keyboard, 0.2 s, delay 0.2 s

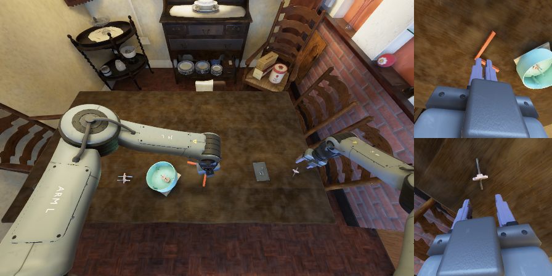R 566 785 251, 0 100 0, -85 0 52, 52. L 3 680 176, -1 100 1, -97 0 -23, 9. Base. Head 0 62. Camera 862, 0 88 47, 100 0 0

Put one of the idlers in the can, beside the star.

R> a4 f17 s6 x30
